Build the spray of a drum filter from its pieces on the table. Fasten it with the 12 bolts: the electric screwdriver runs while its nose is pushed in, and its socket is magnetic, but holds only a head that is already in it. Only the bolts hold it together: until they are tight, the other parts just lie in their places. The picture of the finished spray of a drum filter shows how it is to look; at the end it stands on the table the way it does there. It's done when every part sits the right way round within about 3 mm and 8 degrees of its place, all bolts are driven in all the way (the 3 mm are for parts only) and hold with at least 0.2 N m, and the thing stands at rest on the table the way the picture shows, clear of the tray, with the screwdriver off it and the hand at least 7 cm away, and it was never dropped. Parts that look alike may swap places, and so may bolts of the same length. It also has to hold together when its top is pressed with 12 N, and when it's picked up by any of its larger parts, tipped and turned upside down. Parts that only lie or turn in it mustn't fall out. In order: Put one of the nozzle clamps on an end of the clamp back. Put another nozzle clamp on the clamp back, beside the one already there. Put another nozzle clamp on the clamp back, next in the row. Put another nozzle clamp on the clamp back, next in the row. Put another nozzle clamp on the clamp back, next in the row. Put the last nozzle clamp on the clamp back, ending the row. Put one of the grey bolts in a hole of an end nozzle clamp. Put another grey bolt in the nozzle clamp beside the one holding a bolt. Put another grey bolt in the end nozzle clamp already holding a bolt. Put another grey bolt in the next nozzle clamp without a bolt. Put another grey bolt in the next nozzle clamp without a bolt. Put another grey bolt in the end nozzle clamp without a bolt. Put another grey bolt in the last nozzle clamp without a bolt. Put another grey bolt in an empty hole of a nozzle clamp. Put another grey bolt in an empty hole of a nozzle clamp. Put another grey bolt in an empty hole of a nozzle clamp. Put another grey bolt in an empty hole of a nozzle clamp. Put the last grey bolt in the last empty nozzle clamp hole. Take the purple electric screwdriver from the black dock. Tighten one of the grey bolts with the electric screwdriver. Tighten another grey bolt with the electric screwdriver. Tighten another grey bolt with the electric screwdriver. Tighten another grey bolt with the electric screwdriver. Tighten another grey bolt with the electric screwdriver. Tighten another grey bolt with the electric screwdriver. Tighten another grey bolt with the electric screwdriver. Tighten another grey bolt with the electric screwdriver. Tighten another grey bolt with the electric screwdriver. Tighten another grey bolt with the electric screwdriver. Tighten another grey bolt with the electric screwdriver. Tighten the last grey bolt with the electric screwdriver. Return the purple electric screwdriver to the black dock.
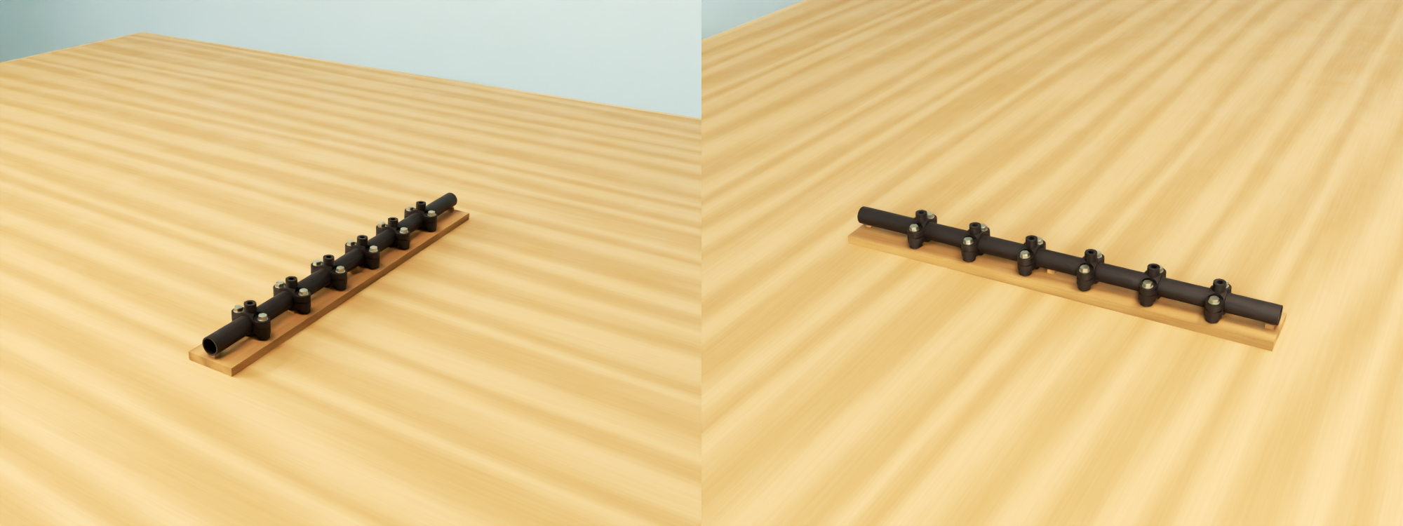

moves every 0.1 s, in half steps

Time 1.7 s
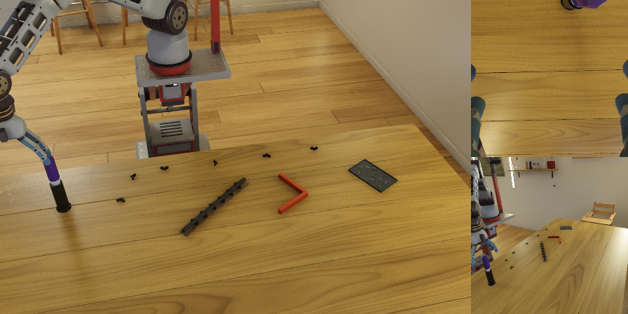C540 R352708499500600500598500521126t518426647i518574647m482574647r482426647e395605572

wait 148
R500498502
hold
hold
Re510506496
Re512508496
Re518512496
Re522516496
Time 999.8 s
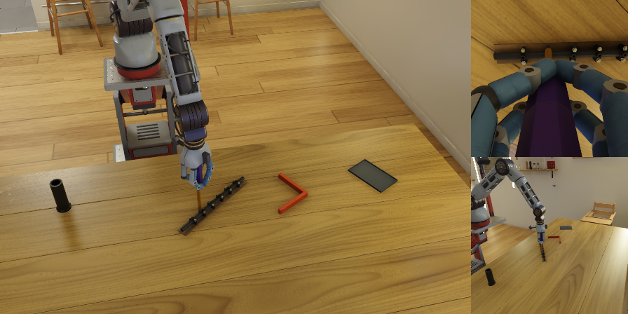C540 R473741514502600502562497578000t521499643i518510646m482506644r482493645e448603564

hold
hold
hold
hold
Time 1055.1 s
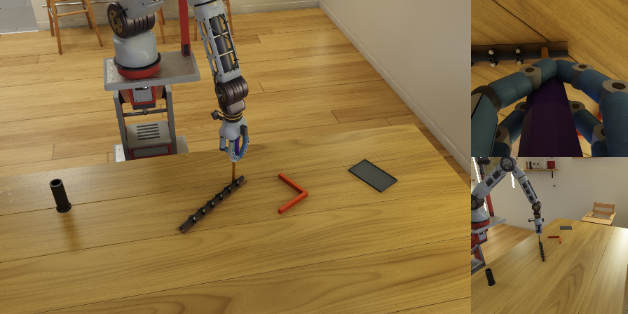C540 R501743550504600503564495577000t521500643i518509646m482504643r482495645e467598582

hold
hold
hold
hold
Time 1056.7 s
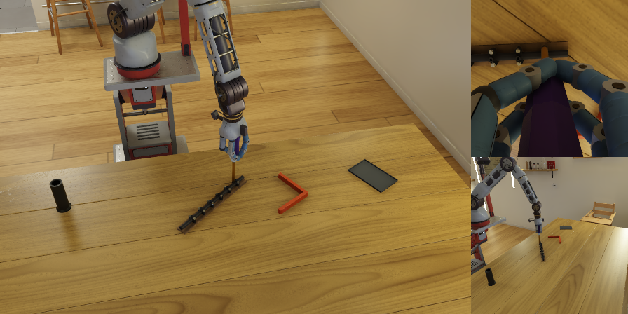C540 R501743550504600503564495577000t521500643i518509646m482504643r482495645e467598582

hold
hold
hold
hold
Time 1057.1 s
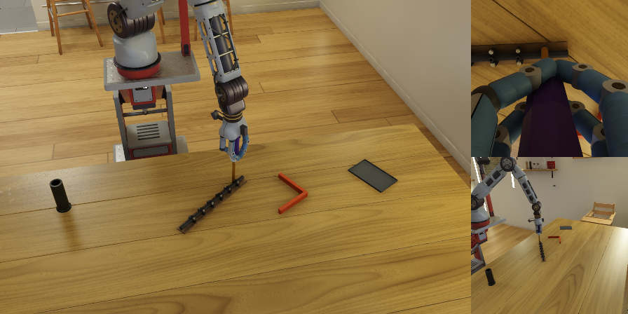C540 R501743550504600503564495577000t521500643i518509646m482504643r482495645e467598582

hold
hold
R496508498502500498500
R492500494506500494500
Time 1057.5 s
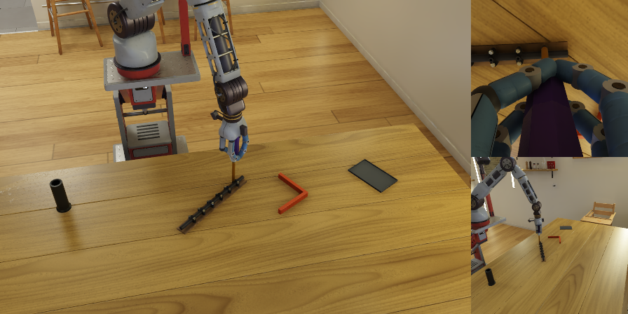C540 R501743550505600504564494577000t521500643i518509646m482504643r482495645e467598582

R486498484514500488500
R479500476520500482500
R475506469526500479500
R475508467528500479500
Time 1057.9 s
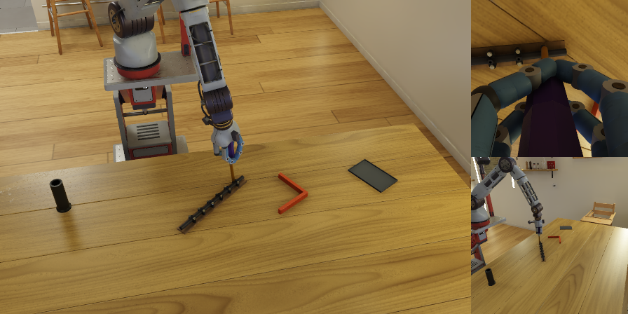C540 R498742545517597518562476574000t521500643i518509646m482504643r482495645e460600575

R477512470526500481500
R480510476520500482500
R486508484512500486500
R492502494506500494500
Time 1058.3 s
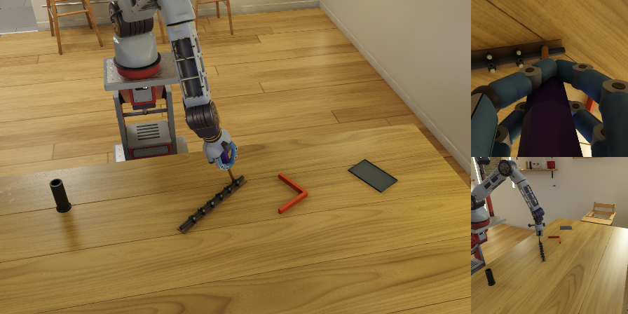C540 R494744541527592530559460570000t521500643i518509646m482504643r482495645e454605566

R498496500
R502490502498500502500
R506484506494500506500
R510480512488500510500
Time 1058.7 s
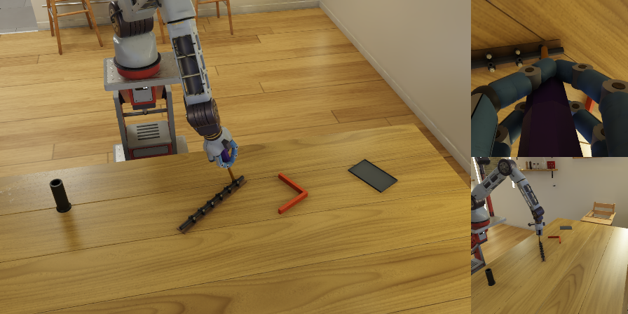C540 R495742542524593528560463571000t521500643i518509646m482504643r482495645e454604567

R518482518484498512500
R528486521482498514500
R534490523480500514500
R534492521480500514500
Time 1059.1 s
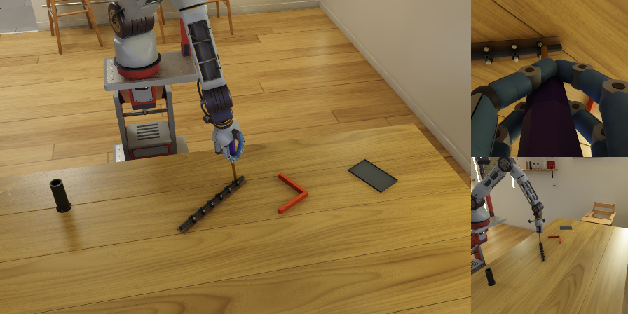C540 R500739546516598515562478575000t521500643i518509646m482504643r482495645e459599575

R534494521480500516500
R536496519480500516500
R530494517484500512500
R516496508
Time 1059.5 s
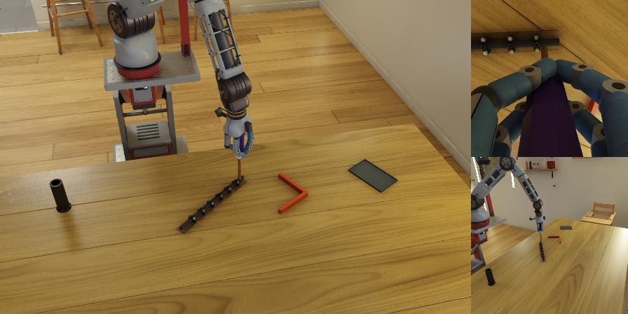C540 R506739549507600504563493577000t521500643i518509646m482504643r482495645e466597583

hold
R500498500498500500500
hold
hold
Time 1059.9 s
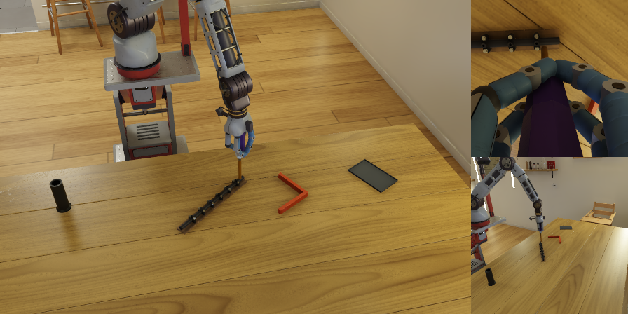C540 R506739549507600502563494577000t521500643i518509646m482504643r482495645e467596584

hold
hold
hold
hold
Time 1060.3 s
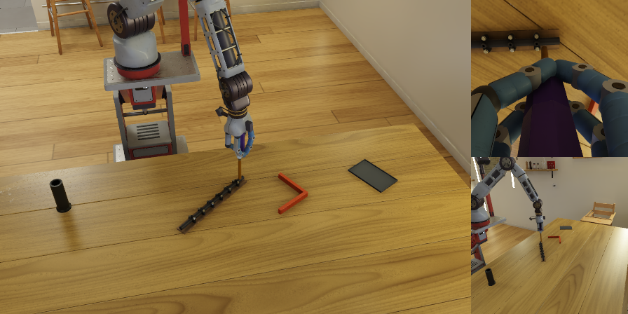C540 R506739549507600503563494577000t521500643i518509646m482504643r482495645e467596584

hold
hold
hold
hold
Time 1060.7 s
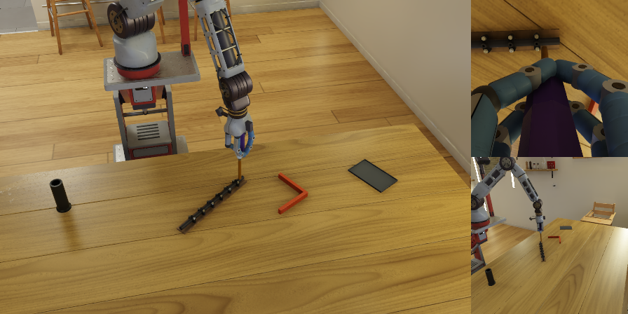C540 R506739549507600503563494577000t521500643i518509646m482504643r482495645e467596584

hold
hold
hold
R500500498
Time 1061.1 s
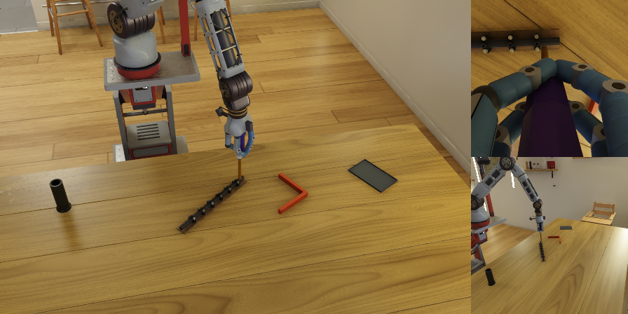C540 R506739549507600503563494577000t521500643i518509646m482504643r482495645e467596584

R496500494
R494500490
R492498490
R494500490
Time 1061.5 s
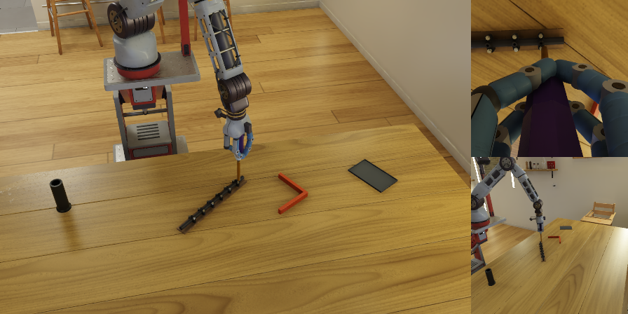C540 R505739547507600503564494577000t521500643i518509646m482504643r482495645e466597583

R494500492
R498502496
hold
R500502500
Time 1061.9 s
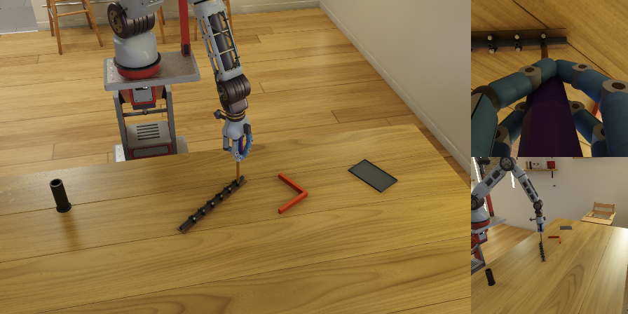C540 R505740547507600503563494577000t521500643i518509646m482504643r482495645e466597582

hold
R500502500
hold
R500502500
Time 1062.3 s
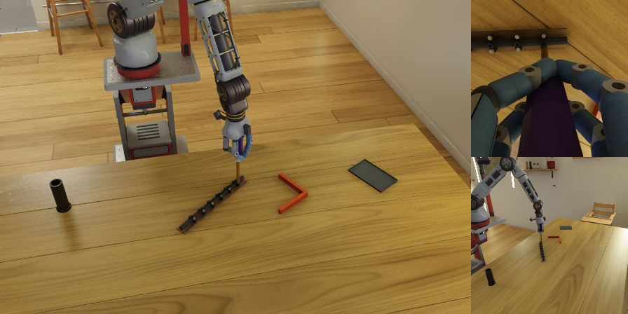C540 R505740547507600502564494577000t521500643i518509646m482504643r482495645e466598582

R500498500
hold
hold
hold
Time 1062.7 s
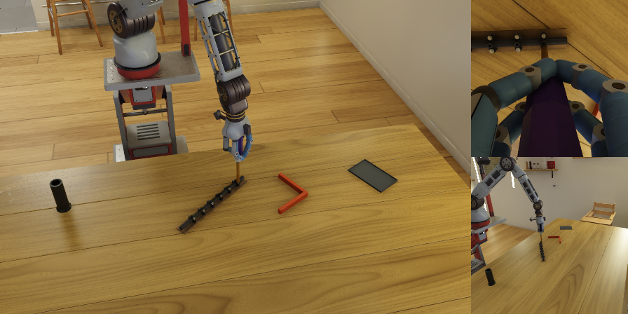C540 R505740547507600503563494577000t521500643i518509646m482504643r482495645e466598582

hold
hold
hold
hold
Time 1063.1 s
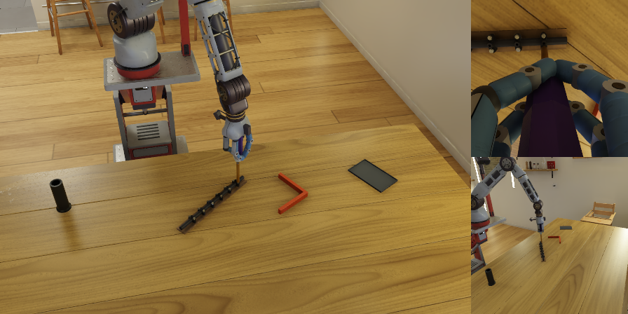C540 R505740547507600503563494577000t521500643i518509646m482504643r482495645e466598582

hold
hold
hold
hold
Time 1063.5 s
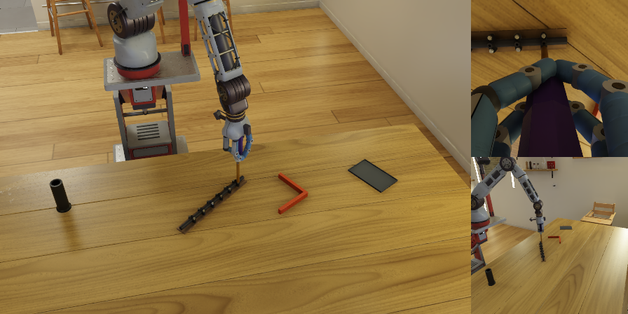C540 R505740547507600503563494577000t521500643i518509646m482504643r482495645e466598582

hold
R500502500
R500506500
R500512500
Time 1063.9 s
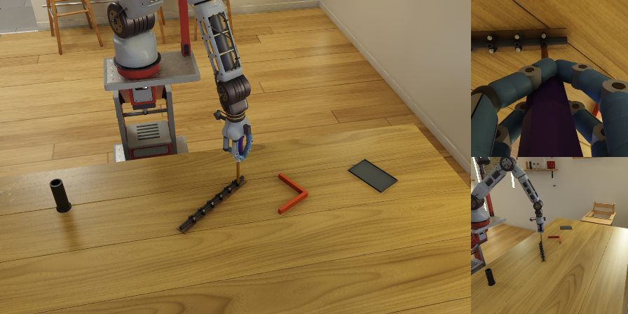C540 R505741546507600503564494577000t521500643i518509646m482504643r482495645e466598582

R502512500
hold
R500508502
R500508502
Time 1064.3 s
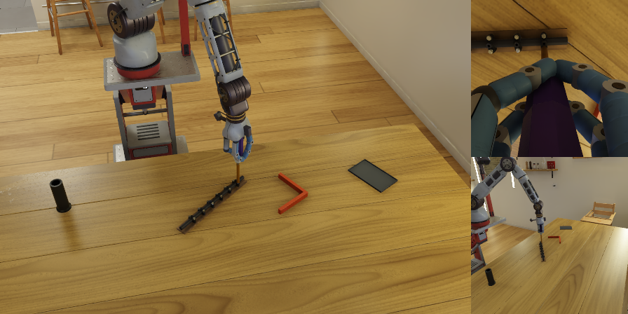C540 R505741546506600503564494577000t521500643i518509646m482504643r482495645e467598581

R500510502
hold
R500510502
R500510502
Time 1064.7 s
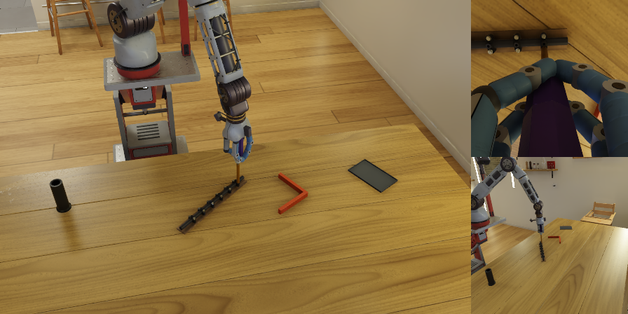C540 R505742546506600502564494577000t521500643i518509646m482504643r482495645e467599581

hold
R500510502
hold
R500512502
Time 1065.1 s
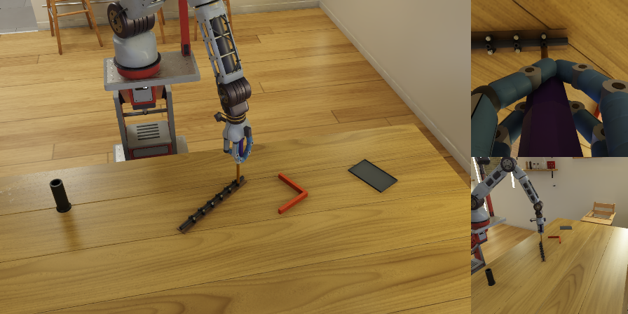C540 R505742546506600502564494577000t521500643i518509646m482504643r482495645e467599581

hold
hold
hold
hold
